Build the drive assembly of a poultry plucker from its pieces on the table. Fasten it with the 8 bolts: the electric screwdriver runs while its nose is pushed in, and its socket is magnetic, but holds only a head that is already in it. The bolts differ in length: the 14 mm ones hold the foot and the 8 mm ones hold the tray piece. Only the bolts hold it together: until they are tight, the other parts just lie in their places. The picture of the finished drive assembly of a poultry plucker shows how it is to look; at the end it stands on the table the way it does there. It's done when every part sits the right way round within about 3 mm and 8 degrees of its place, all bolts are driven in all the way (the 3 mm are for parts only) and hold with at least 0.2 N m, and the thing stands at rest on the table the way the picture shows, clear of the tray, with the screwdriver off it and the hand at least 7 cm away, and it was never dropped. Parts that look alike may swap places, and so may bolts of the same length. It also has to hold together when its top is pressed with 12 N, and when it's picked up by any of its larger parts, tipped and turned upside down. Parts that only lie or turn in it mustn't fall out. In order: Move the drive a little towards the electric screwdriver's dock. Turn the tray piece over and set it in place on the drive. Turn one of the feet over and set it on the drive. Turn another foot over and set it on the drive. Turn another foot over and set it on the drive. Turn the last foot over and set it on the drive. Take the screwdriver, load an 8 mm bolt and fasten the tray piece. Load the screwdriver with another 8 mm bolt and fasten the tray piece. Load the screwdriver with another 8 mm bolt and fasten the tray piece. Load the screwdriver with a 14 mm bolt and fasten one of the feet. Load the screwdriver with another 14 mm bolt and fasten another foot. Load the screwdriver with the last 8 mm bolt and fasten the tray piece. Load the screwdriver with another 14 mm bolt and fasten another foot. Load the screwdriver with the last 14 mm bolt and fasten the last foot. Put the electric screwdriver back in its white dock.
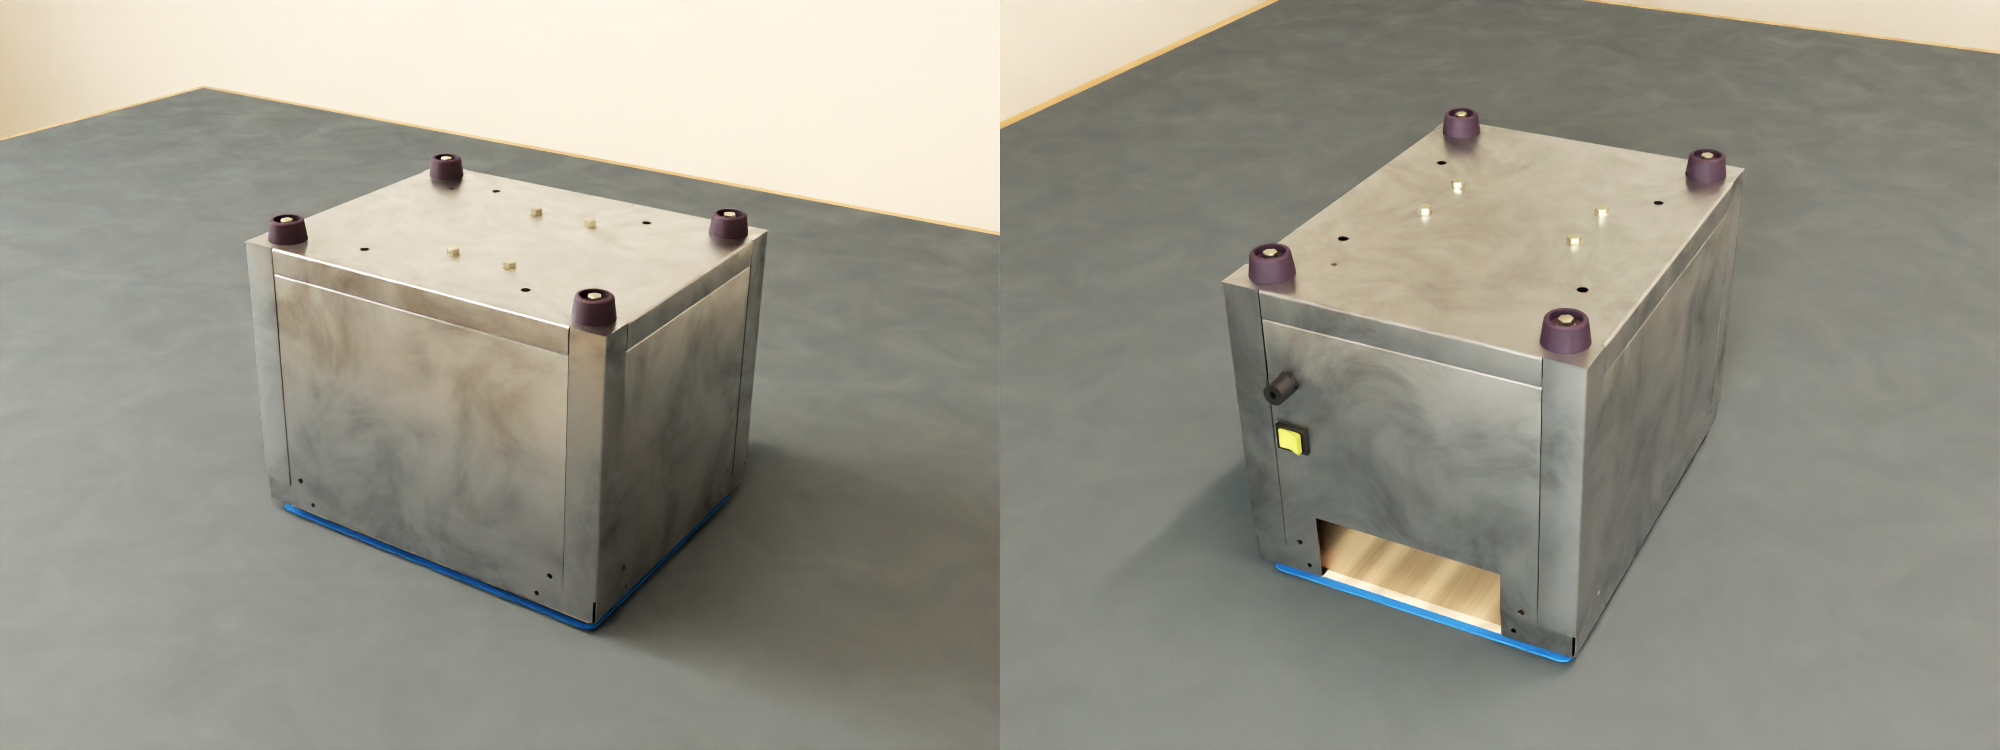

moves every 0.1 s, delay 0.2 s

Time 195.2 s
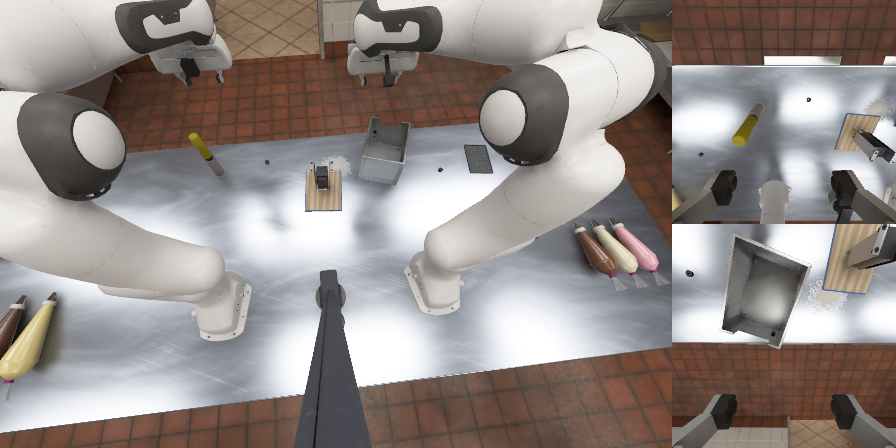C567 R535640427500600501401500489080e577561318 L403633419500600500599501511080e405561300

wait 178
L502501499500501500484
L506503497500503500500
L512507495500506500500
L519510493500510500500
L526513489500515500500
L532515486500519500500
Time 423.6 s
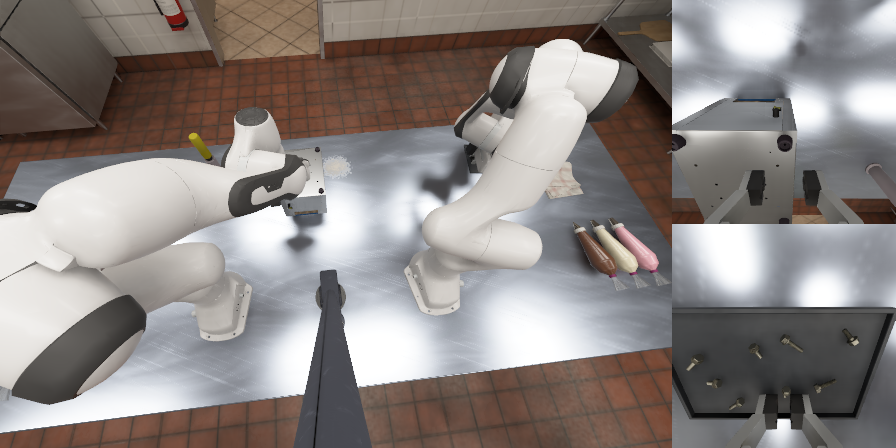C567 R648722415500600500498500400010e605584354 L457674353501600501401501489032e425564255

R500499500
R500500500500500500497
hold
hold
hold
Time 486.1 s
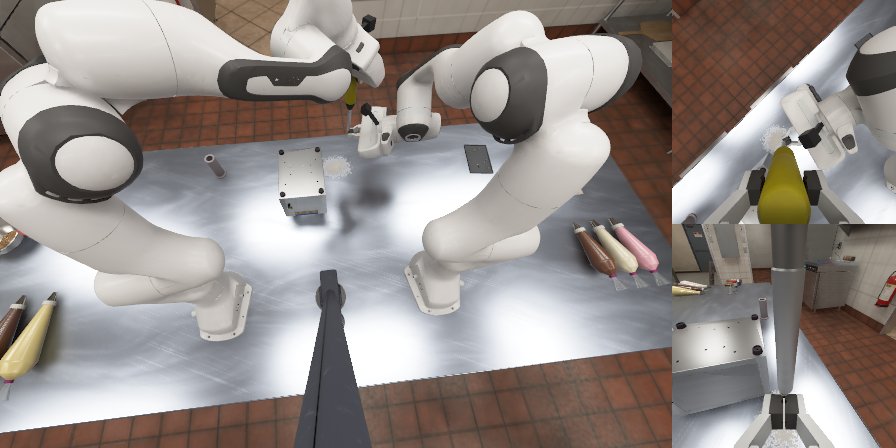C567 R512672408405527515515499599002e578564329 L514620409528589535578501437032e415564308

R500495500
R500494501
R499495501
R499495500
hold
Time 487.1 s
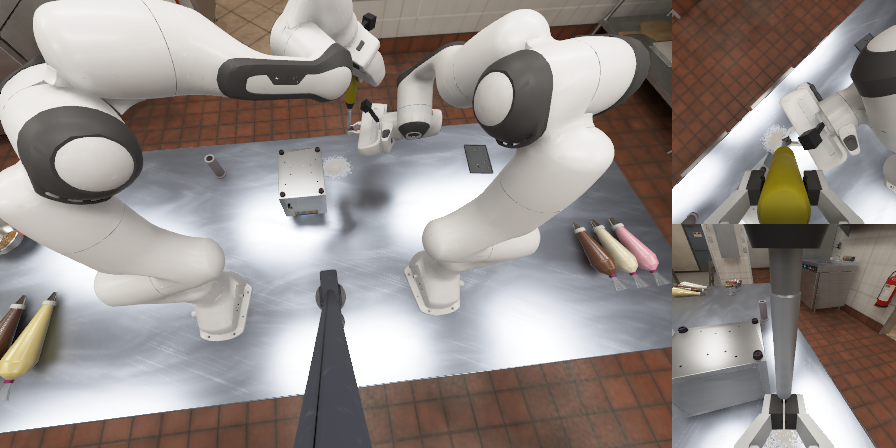C567 R512669408405527515515500599002e578564327 L514620409527589535578501437032e415564308

R501501500
hold
hold
R500499500
hold
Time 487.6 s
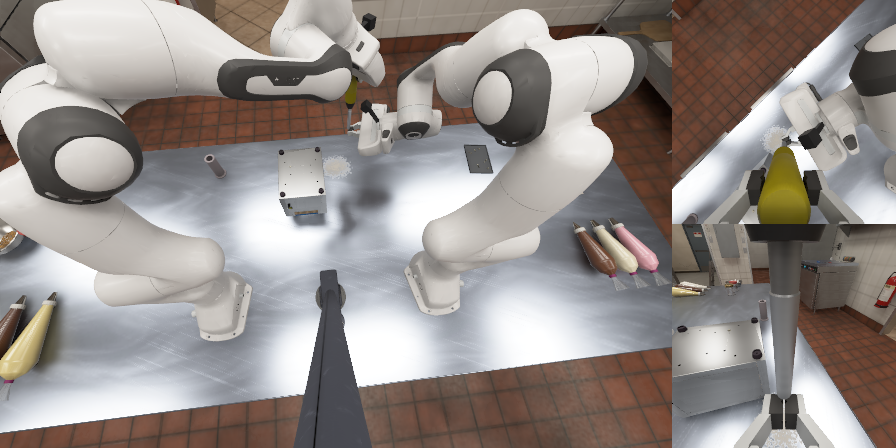C567 R512670408405527515515500599002e578564328 L514620409528589536578501437032e415564308

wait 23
R500500500
hold
R500502500500500500515
R500502500500500500510
hold
R502501499
R505501499
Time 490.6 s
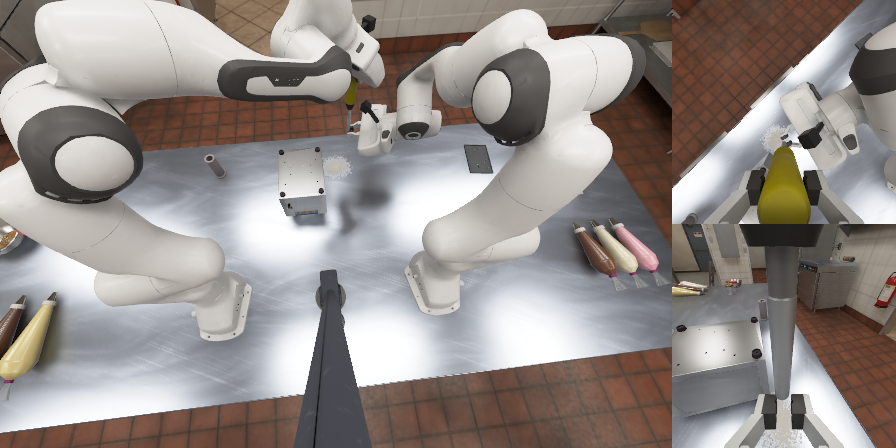C567 R512671408405527515515499599017e578564328 L514621409528589535578501437032e415564308

R510501499 L500497500
R514501499501500499500 L500497499
R522503500504499496500 L499496498
R531505503508497493500 L497497495500501500500
R540509506512495490503 L491497491500502500500
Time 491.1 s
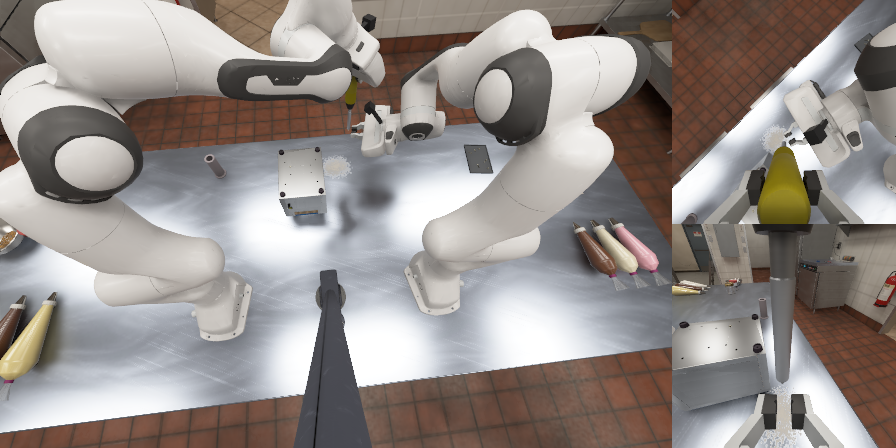C567 R517671407405528515515498599012e580564327 L514620409528589535578501437032e415564307

R544513507515493487500 L486499486500504500500
R547515507517491485495 L478504479500505501500
R549516507518490483500 L472509471499506501500
R550516508518488482500 L467510466500507501500
R550515508518487482500 L464510464500507501500
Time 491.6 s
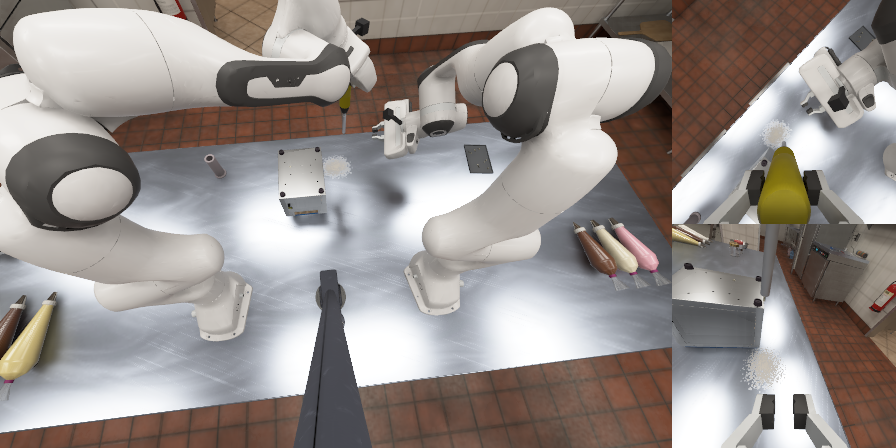C567 R539677410411544513499471596012e584563327 L506621401530589533573500432032e422560287

R550515509518486483500 L464510463500507501500
R550516510517486483500 L466511465500507501500
R549516510516485483500 L470513470499506501500
R549514510515484483500 L476514476499505501500
R550513510514483483500 L485512483499504501500
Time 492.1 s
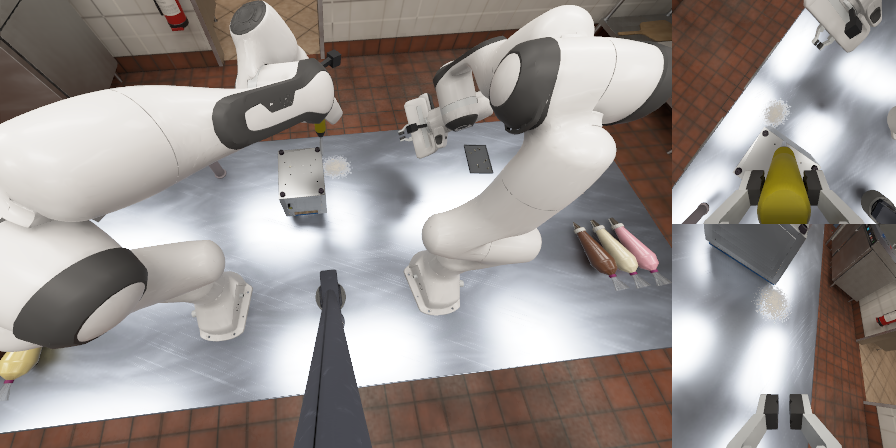C567 R566685415426566511464447577009e588565331 L488627383535589530564501423032e423562260

R549513509513482483500 L492509488499503500500
R550513510512482483500 L496506494
R551514511511481483500 L499504499
R551514511510480484500
R549514509509479484500
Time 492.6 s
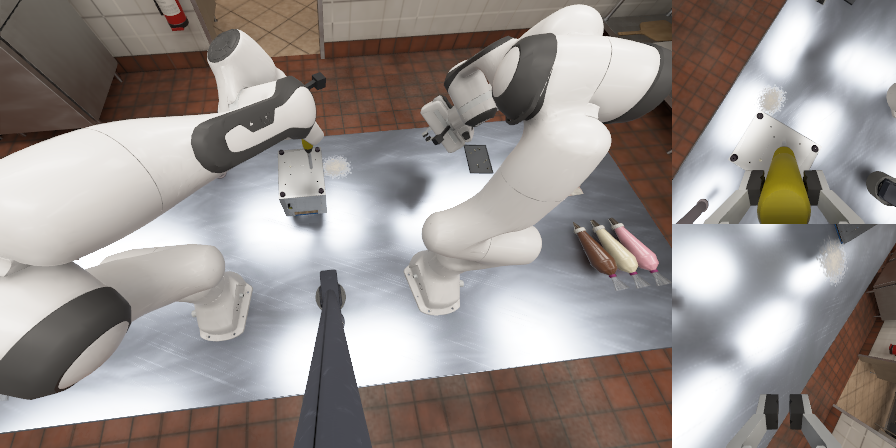C567 R592692420445583508427448544009e593568336 L482632376536589528560501420032e421563255

R550514509508479484500 L500499500
R551514509507478484500
R552514510506477484500
R551514511505477485500
R550514512503477485500
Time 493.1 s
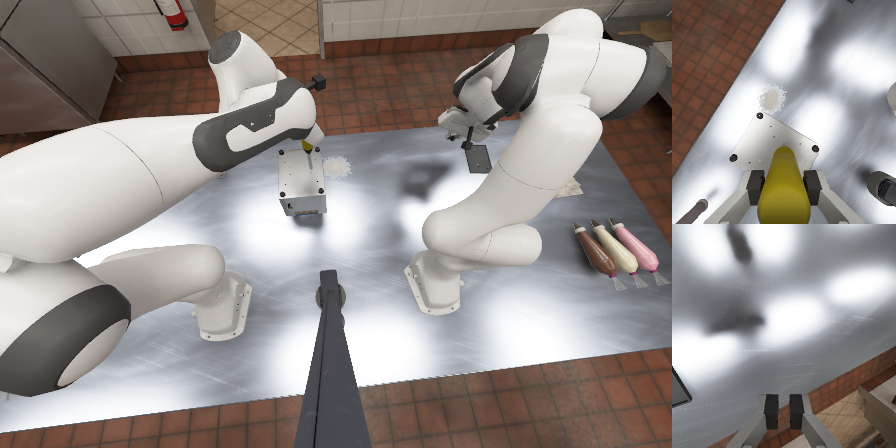C567 R617699424466594504406466506009e596572343 L482633376536589527560500420032e421563256

R547513512502478485500e505516519
R541514510502480487500
R534517507501483489500
R526518504500488492500
R518515504500492494500
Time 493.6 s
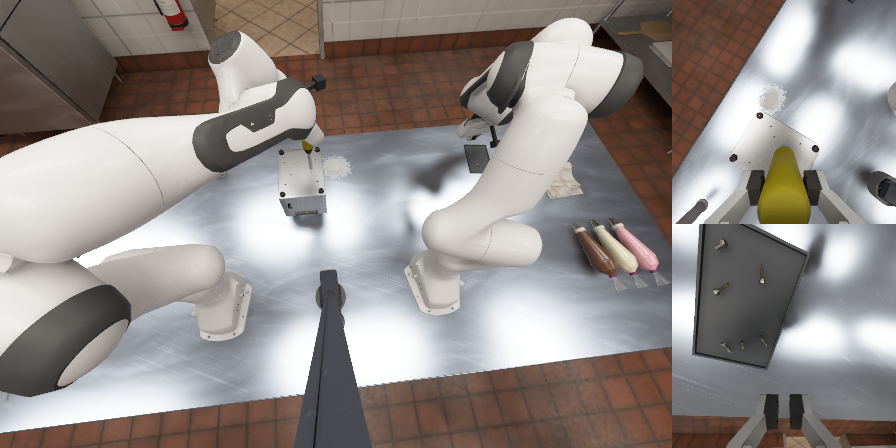C567 R642706429491600500407491465009e601581352 L482633376536589527560500420032e421563256

R511511502501496497500
R504507501
R500504500
hold
hold
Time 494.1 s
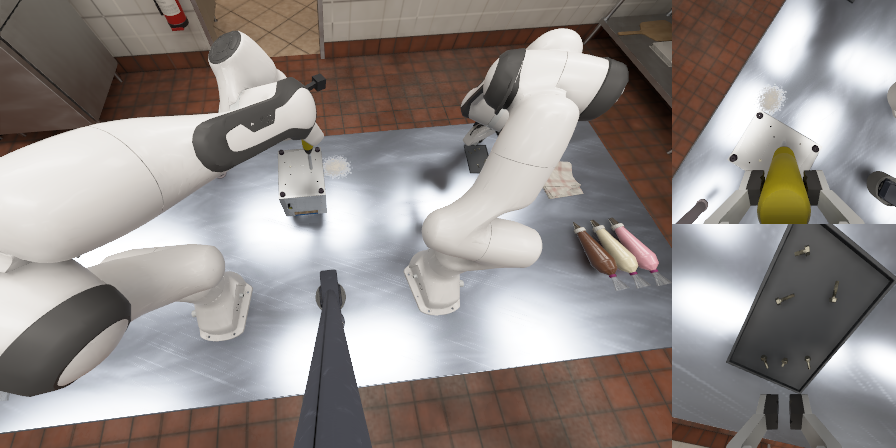C567 R651713431499600500412499452009e603586357 L482633376536589527560500420032e421563256

hold
hold
hold
hold
hold
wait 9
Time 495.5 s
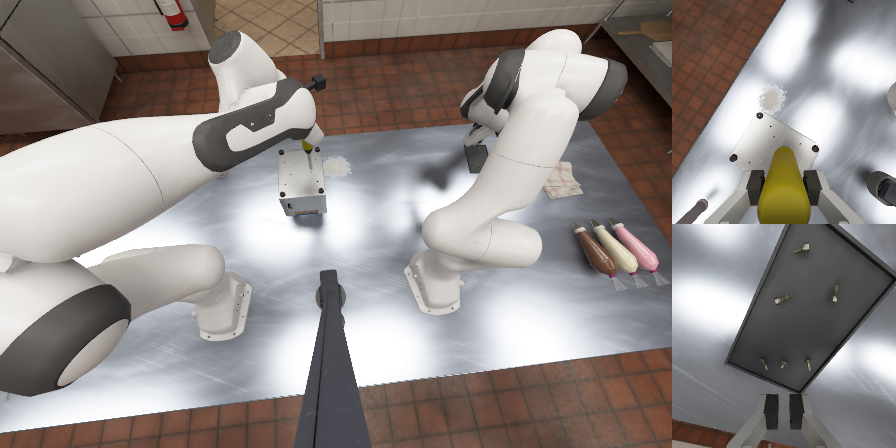C567 R651713431499600500412500452009e603586357 L482633376536589527560500420032e421563256

hold
hold
hold
hold
hold
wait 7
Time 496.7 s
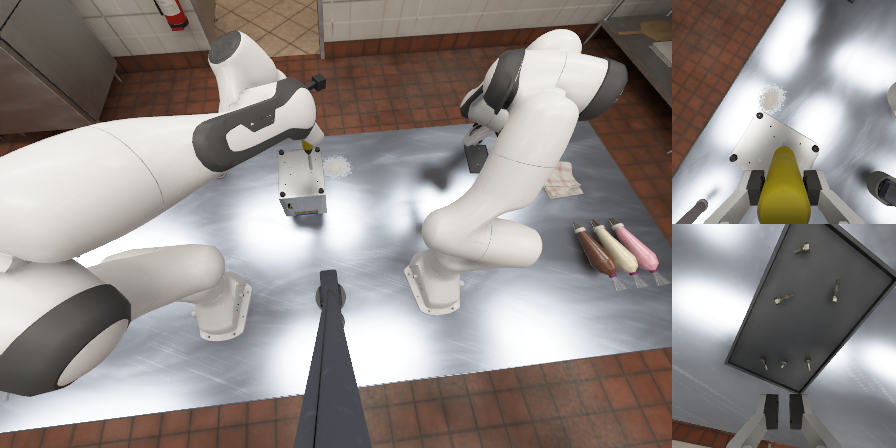C567 R651713431499600500412500452009e603586357 L482633376536589527560500420032e421563256

hold
hold
hold
hold
hold
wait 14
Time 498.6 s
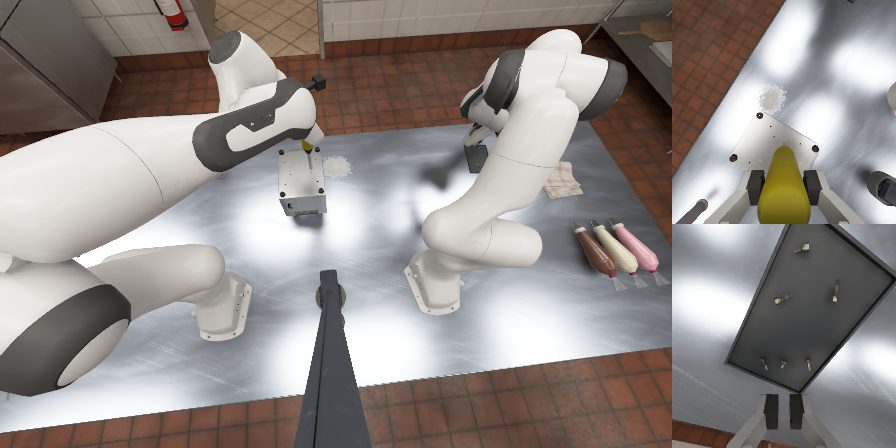C567 R651713431499600500412500452009e603586357 L482633376536589527560500420032e421563256

hold
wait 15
R501500499500501500500 L500500499
R501502498500503500500 L499501499
R502504496500506500500 L499503499
R502506494500510500500 L499504499
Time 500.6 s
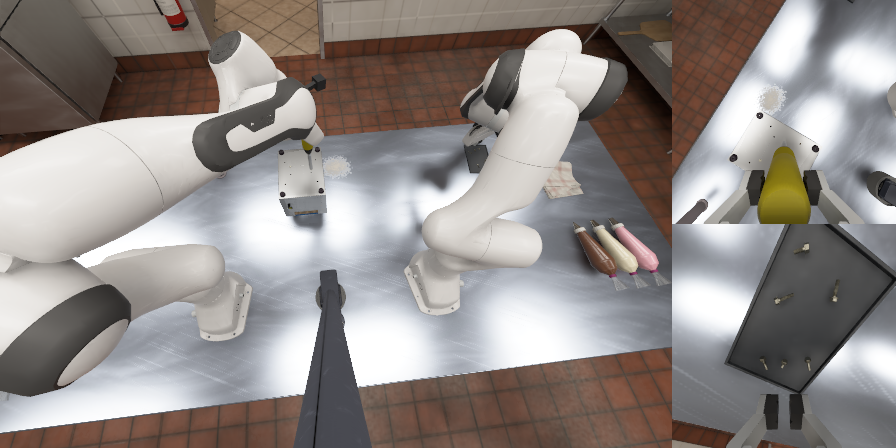C567 R651714430499600500412500453009e603587357 L482633376536589527560500420032e421563255

R503507492500512500500 L499504499
R503508493500512500500 L500504499
R502510494500510500500 L500504499
R501510496500506500500 L500503499
R500510497 L499502500
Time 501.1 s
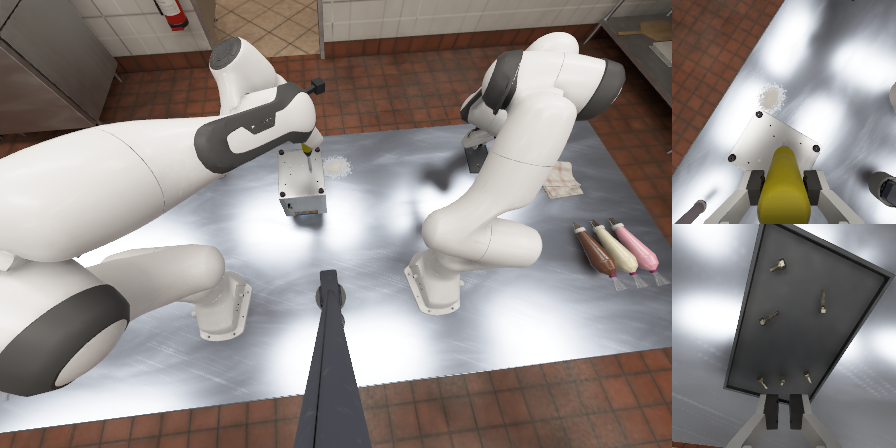C567 R653717427499600500404500471009e603588358 L481636376536589527560500420032e421562256

R501507499 L500501500
R501505500500500500500 L500502500
R501503500 L500502499
R500503500
hold
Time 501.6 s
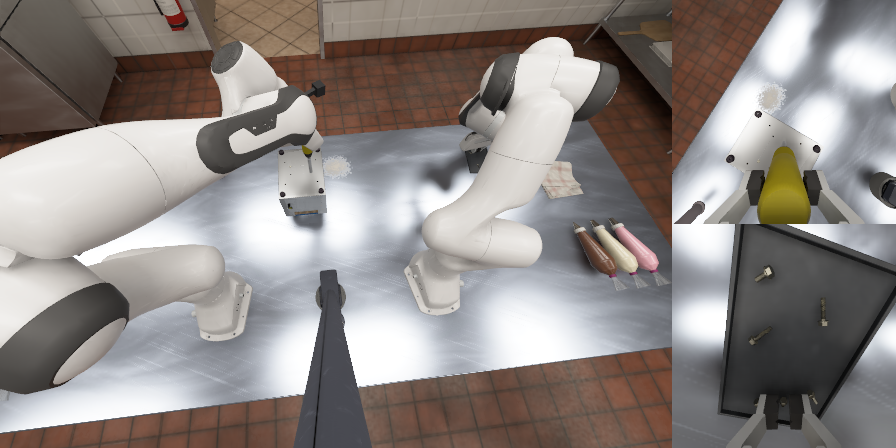C567 R653721426499600500403499474009e604590359 L481637376536589527560500420032e421562257

R500500500
hold
R500500500500500500491
L500501500
hold
hold
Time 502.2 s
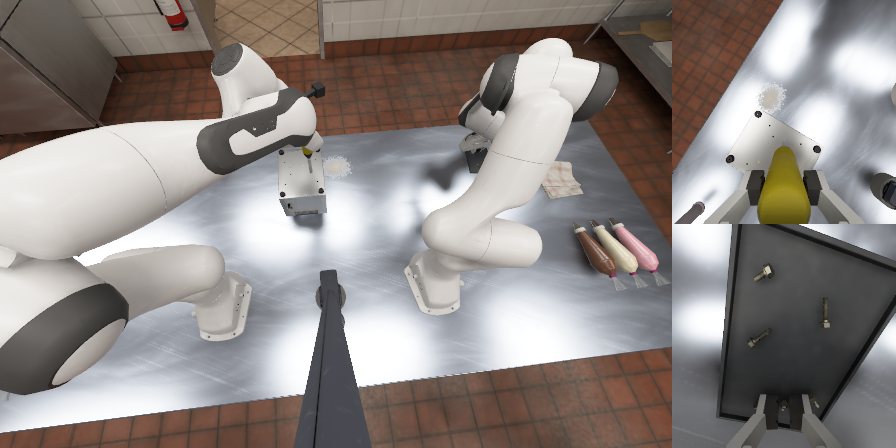C567 R653722426499600501403499474008e604590359 L481637376536589528560501420032e421562256

L500501500
L501501501
hold
hold
L499501500
L498501499
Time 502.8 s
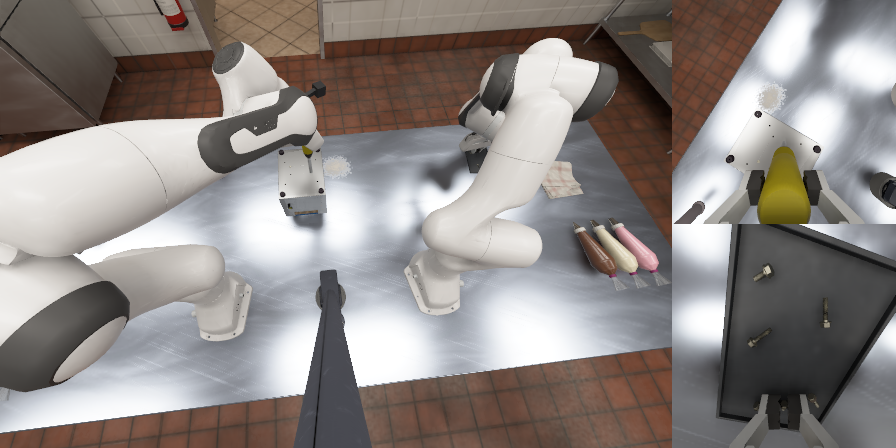C567 R653722426499600500403499474006e604590359 L482637376536589527560500420032e421562257

L498501498
L499501498500500501500
L500501498
R500499500500499500500 L501501498
R500499499500497500500
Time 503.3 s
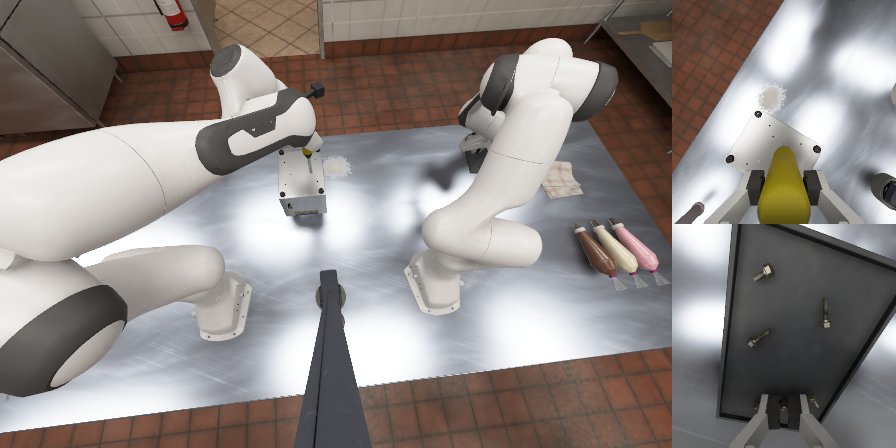C567 R653722426499600500403499474006e604590359 L481637375537589528560501420032e420562256

R501499500500493500500 L502501500
R501499500500489500500 L502501502
R501499500500485500500 L501501502
R500500500500483500500 L500501502
R501500499500482500500 L499501502
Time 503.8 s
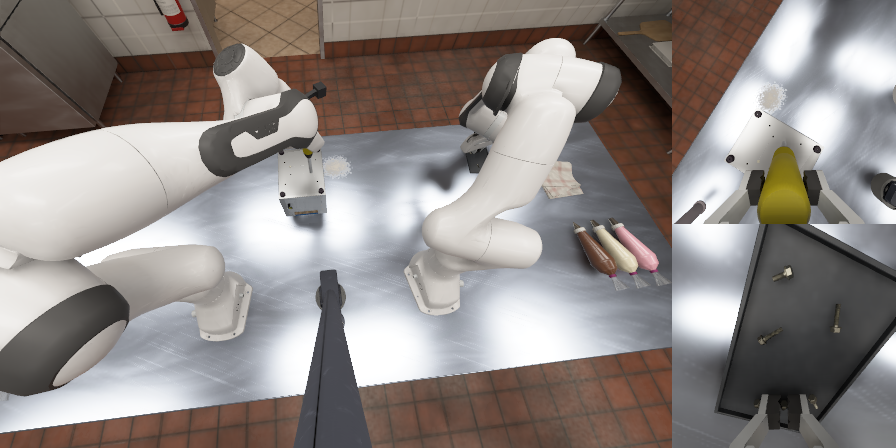C567 R653721426499600500407499462006e605590359 L482637376535589528560501420032e421562256

R502500499500483500500 L498501501
R502500500500484500500 L498501499
R500501500500487500500
R500501499500491500500
R501501499500494500500
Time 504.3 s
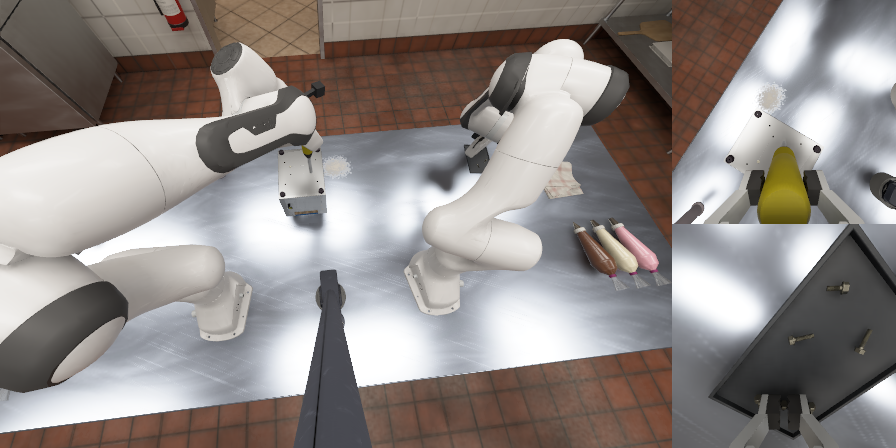C567 R654721426500600500425500433006e608589357 L481637376536589528560501420032e421562257

hold
R500501501500500500515
R500500501500500500504
hold
hold
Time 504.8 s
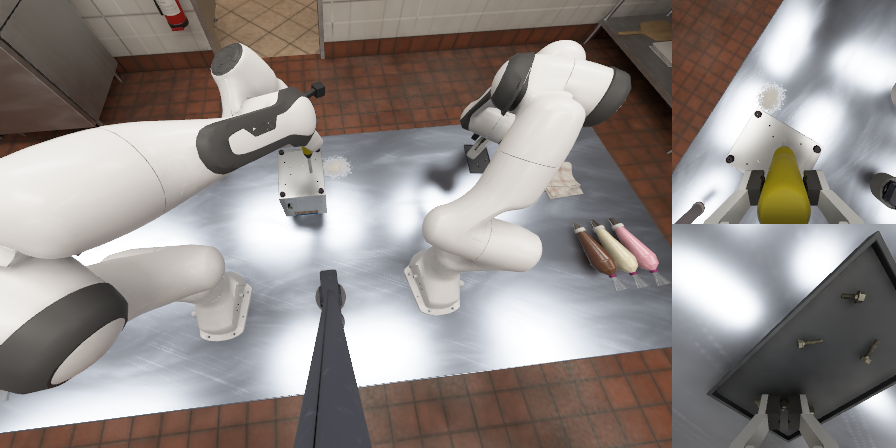C567 R654722426500600500429499429006e609590357 L481637376536589527560501420032e421562257

hold
hold
hold
hold
hold
hold
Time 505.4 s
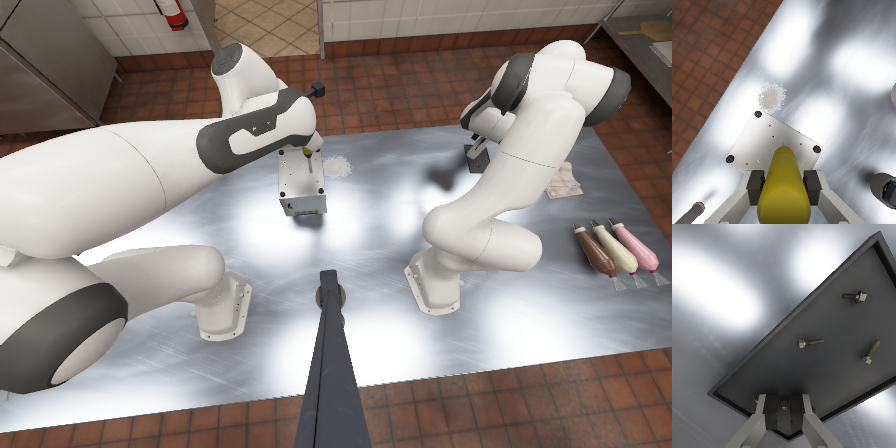C567 R654722426500600500429499429010e609590357 L481637376536589527560500420032e421562257

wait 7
R500498500 L500502499
R499494501500501500500 L500503499
R498488502500502500500 L500504499
R496485504500503500500 L500505500
R495485506500505500500 L500505500
R494487507500506500500 L500505500
R494491506500506500500
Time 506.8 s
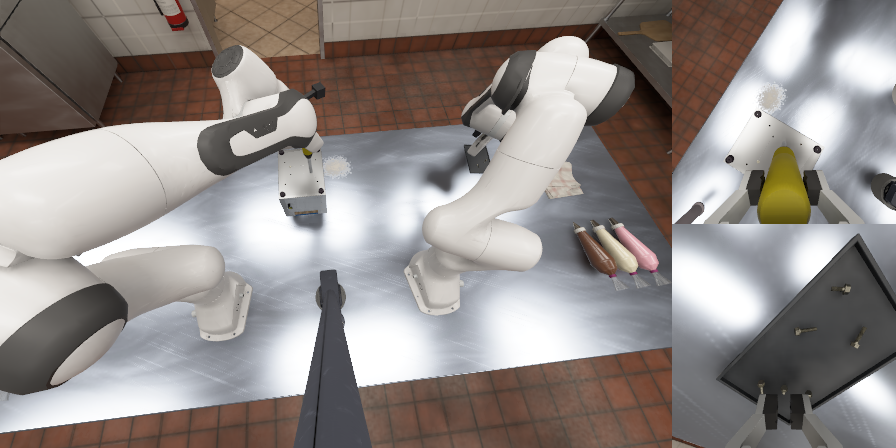C567 R653717427500600500427500432010e607586355 L481638376536589528560501420032e421562257

R496495505500504500500 L500505500
hold
hold
hold
L500504499
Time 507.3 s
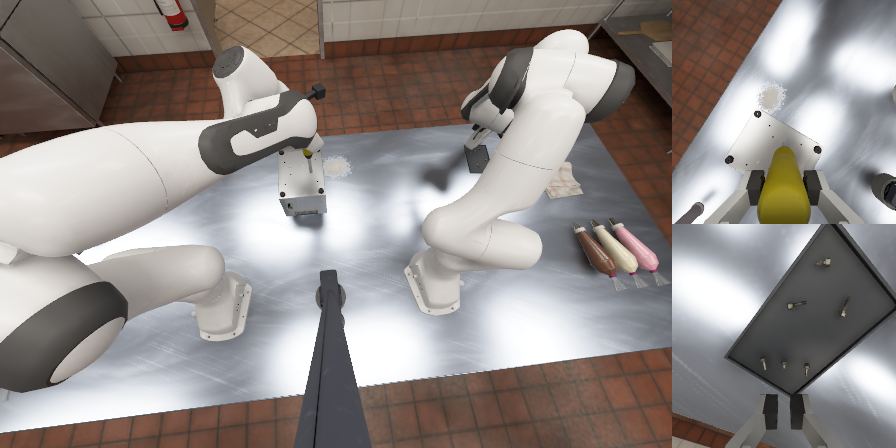C567 R651713429500600500422500438010e605585355 L481638376536589528560501420032e421562257

hold
L500504500
hold
hold
hold
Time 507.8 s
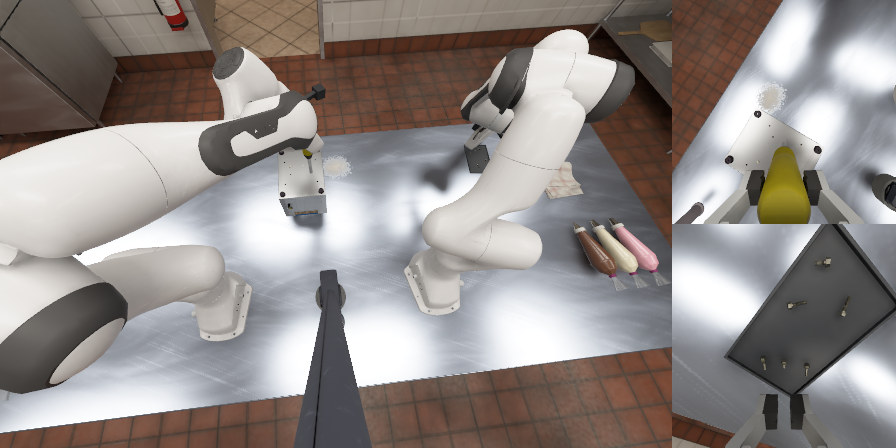C567 R651713429500600500422500437010e605586355 L481638375536589528560501420032e421562257

L500504500
hold
hold
hold
L499504500
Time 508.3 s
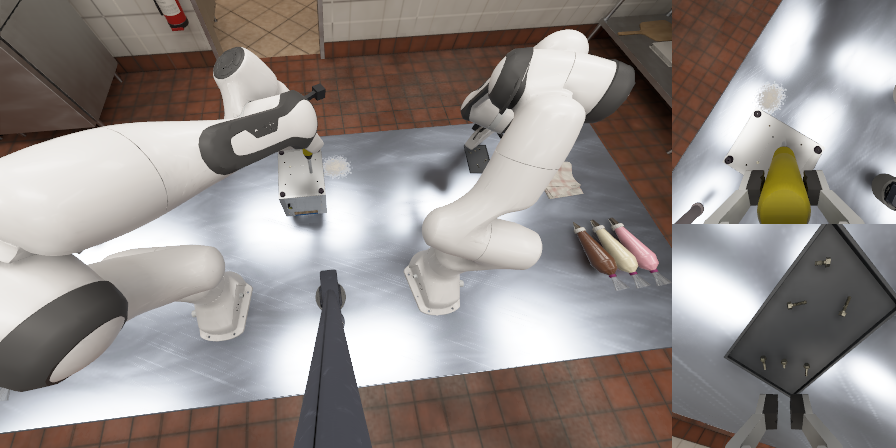C567 R651713429500600500422500437010e605586355 L481639376536589528560501420032e421562257

hold
hold
hold
hold
hold
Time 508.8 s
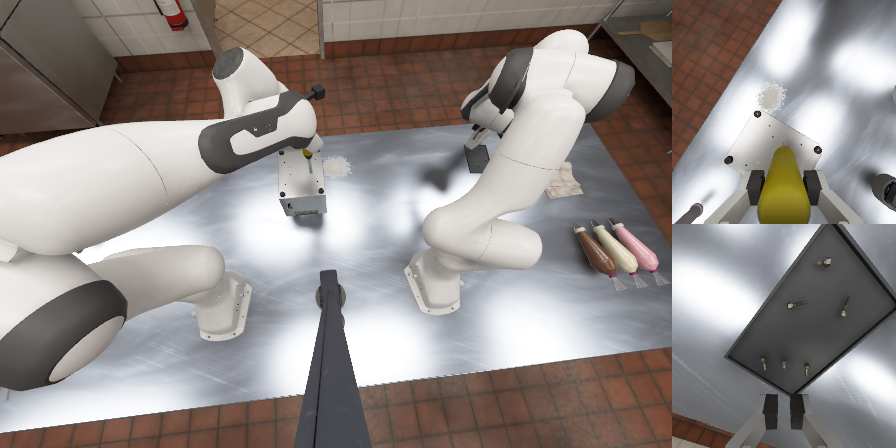C567 R651713430500600500422500437010e605586355 L481639376536589528560501420032e420562257

hold
hold
hold
hold
hold
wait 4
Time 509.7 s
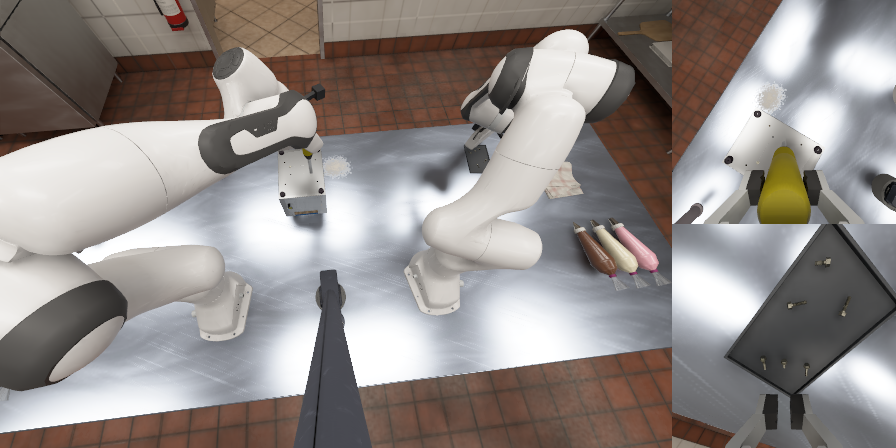C567 R651713429500600500422500437010e605586355 L481639376536589528560501420032e420562257

hold
hold
hold
hold
hold
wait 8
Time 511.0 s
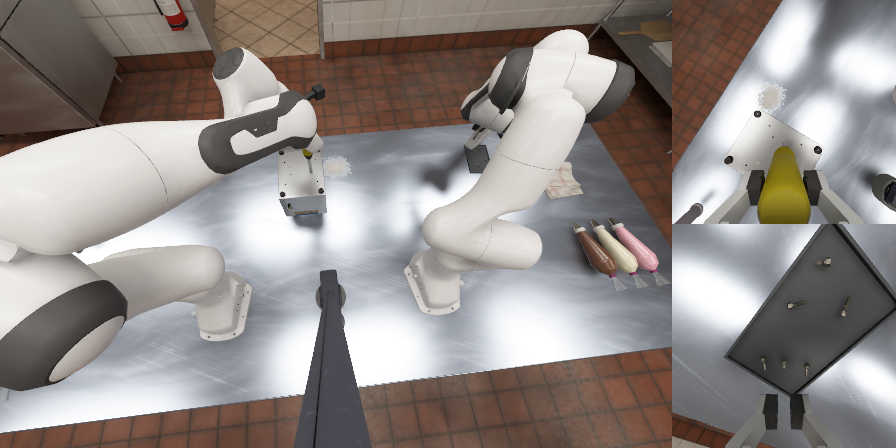C567 R651713429500600500422500437010e605586355 L481639376536589528560501420032e420562257

hold
hold
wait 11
R500502500
R500505500500499500500
R500510500e499506506
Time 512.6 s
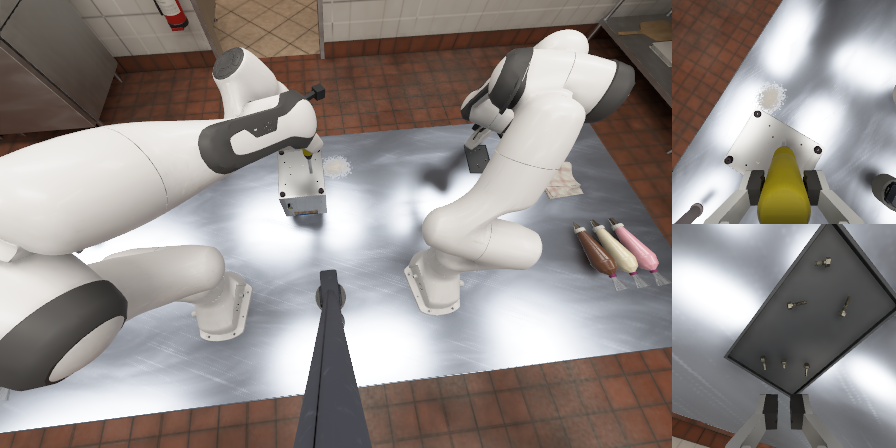C567 R651713429500600500422500437010e605586355 L481639376536589528560501420032e420562257

R500514501500499500500
R500515500
R501512499500499500500
R501509499
R500507500
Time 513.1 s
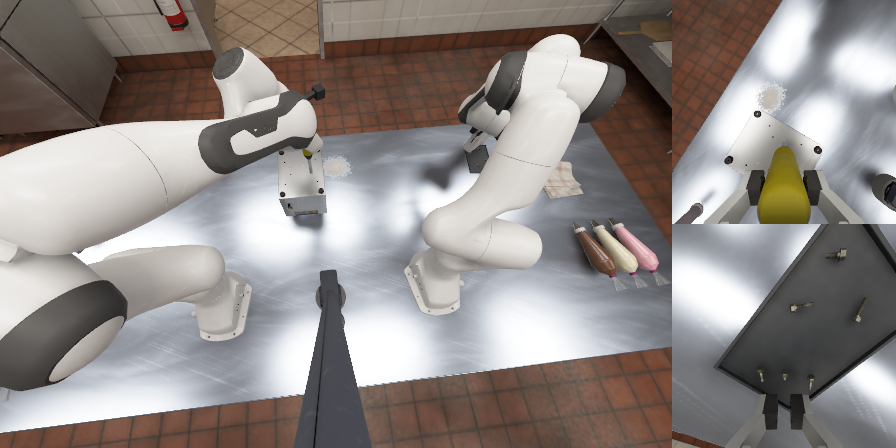C567 R651719430500600500423500436010e606589358 L481639376536589528560501420032e420562257

hold
R500501501
R500501501500500500497
R500501500
hold
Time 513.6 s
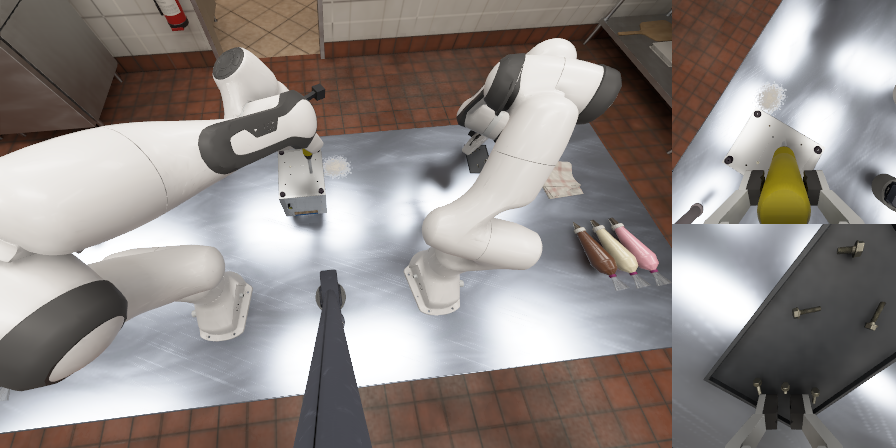C567 R651721430499600500423500436010e607591359 L481639376536589528560501420032e420562257

R501499500500500500497
hold
R500500500500500500507
hold
hold
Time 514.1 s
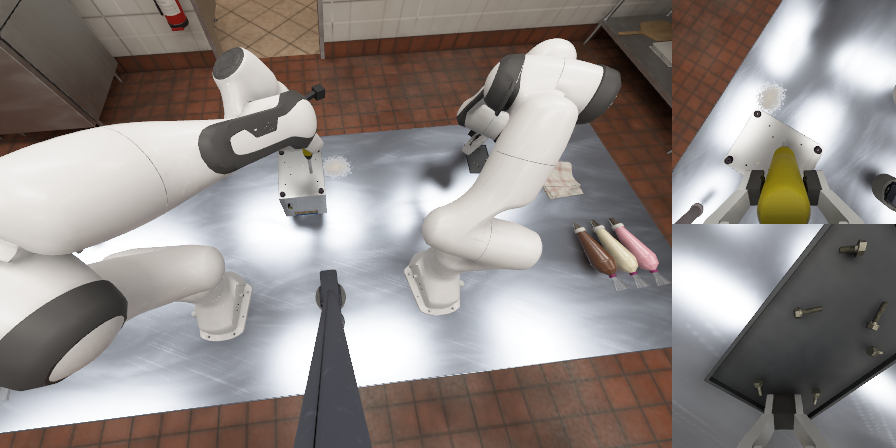C567 R652722430499600500423499436000e607591359 L481639376536589528560501420032e420562257

hold
R500501500
R500501499
R499501499
R500501499
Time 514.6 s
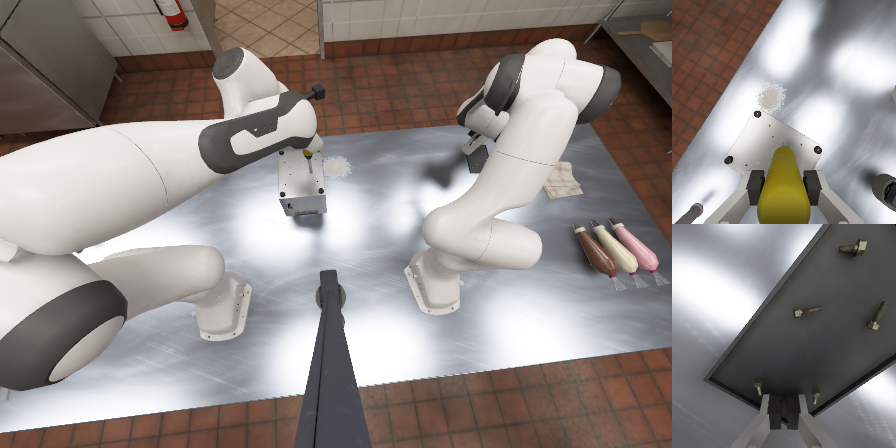C567 R651722430499600500424499436004e607591359 L481639376536589528560501420032e420562257

R500501500
hold
hold
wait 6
R500501500500500500495
hold
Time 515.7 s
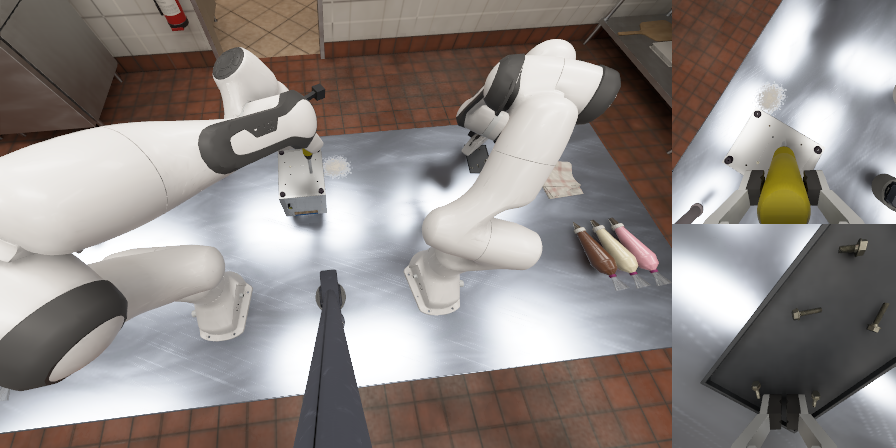C567 R651722429499600500423499436004e607591359 L481639376536589528560501420032e420562257

hold
hold
R500500500
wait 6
R500499500
R499496500
R499491500
R499487500
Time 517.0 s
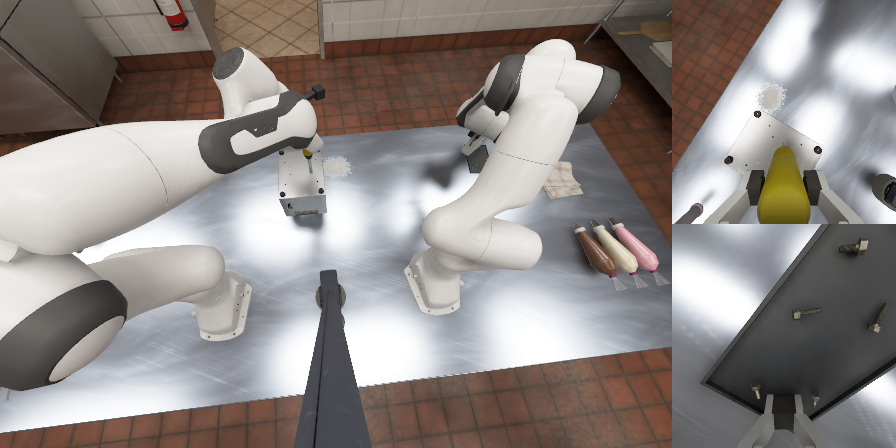C567 R651722429499600500423499436000e607591359 L481639376536589528560501420032e420562257

R500485500
R500484501
R500487500
R500491500
R500496500
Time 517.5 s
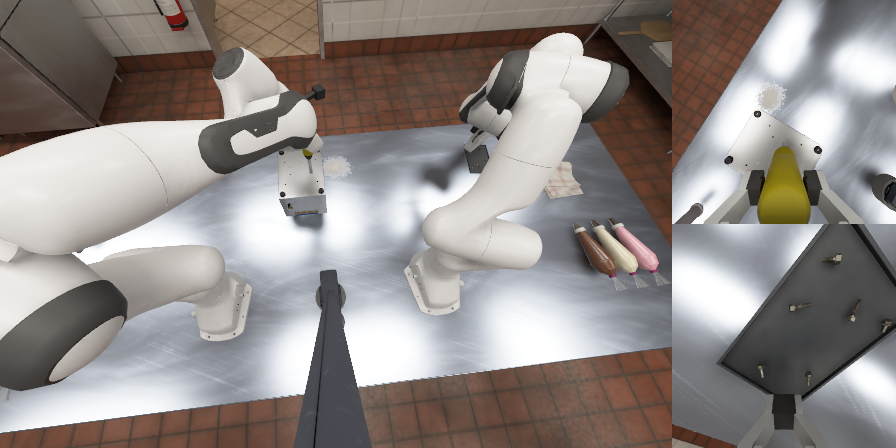C567 R651716429499600500423499436000e605587356 L481639376536589528560501420032e420562257

hold
hold
hold
hold
hold
hold
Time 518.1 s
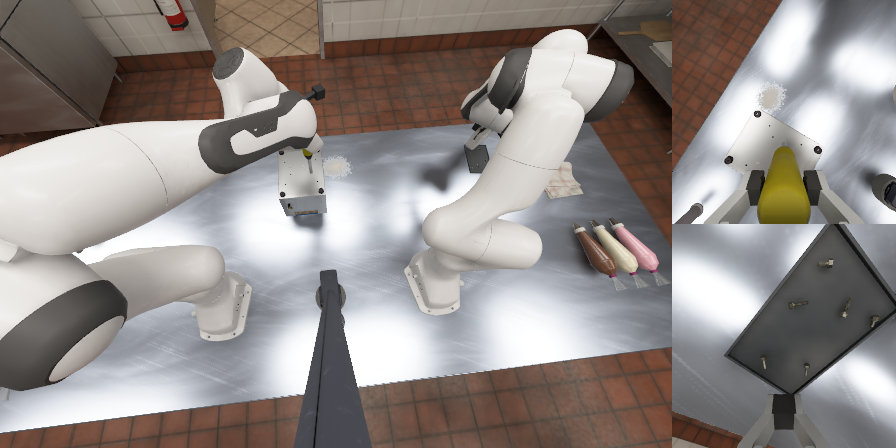C567 R651713430499600500423499436000e605586355 L481639376536589528560501420032e420562257

R500500499500500500514
R500500499500500500510
hold
hold
hold
hold
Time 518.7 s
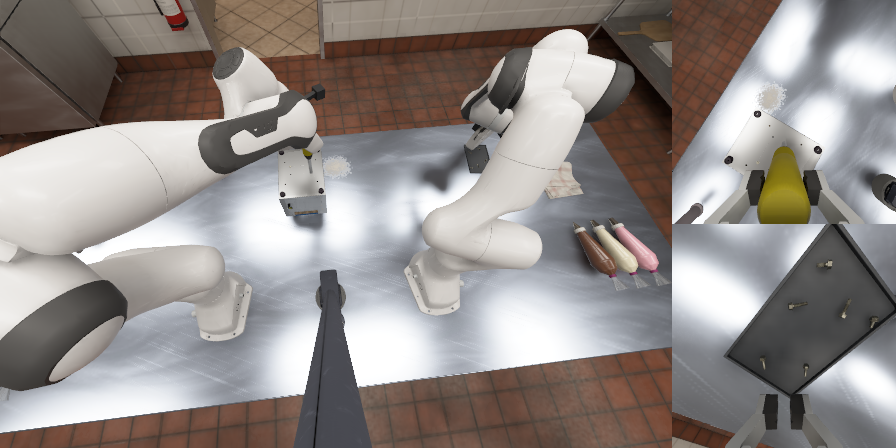C567 R651713429499600500423499436010e605585355 L481639376536589528560501420032e420562257

R500499500
hold
hold
hold
hold
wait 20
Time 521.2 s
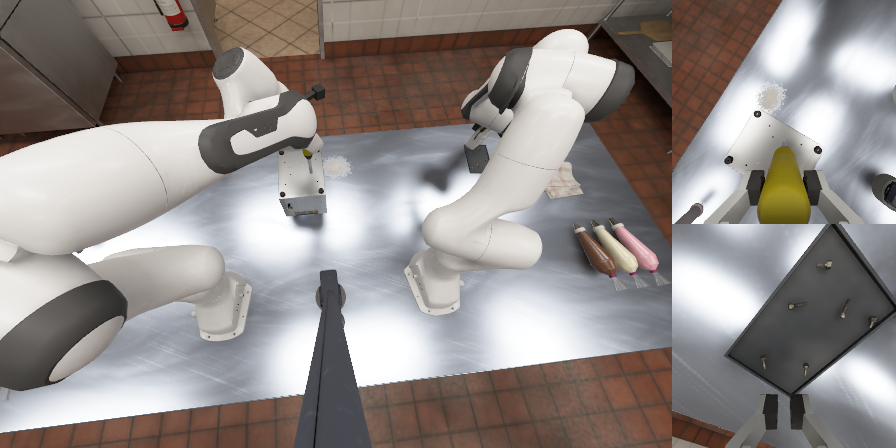C567 R651713429499600500423499436010e605585355 L481639376536589528560501420032e420562257

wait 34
R500500500500500500504
R500500500500502500500
R501499498500505500500
R502499496500509500497
R503498493500514500500
R503498491500520500500
R504498489500525500500
R505498489500528500500
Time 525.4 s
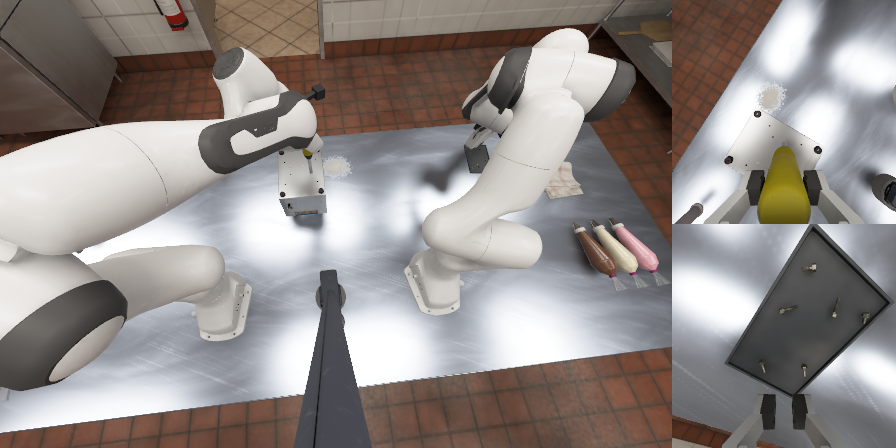C567 R652712427499600500414499450011e604584354 L481639376536589528560501420032e420562257

R507497487500530500500
R506497487500531500500
R505498486499531500500
R505499486499530500500
R506497487500530499500
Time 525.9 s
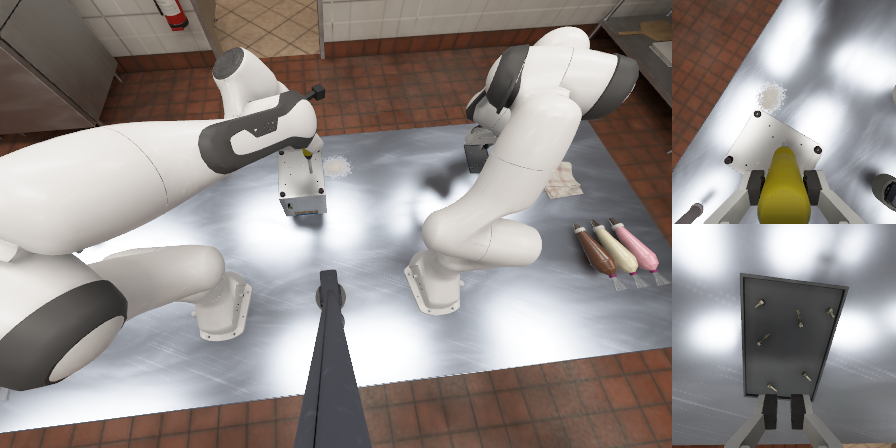C567 R655711421499600501400499502011e601582353 L481639376536589528560501420032e420562257

R506497487500530500500
R505497487499530500500
R505498486499530500500e491498500
R503497487500530500500
R504497487500530500500
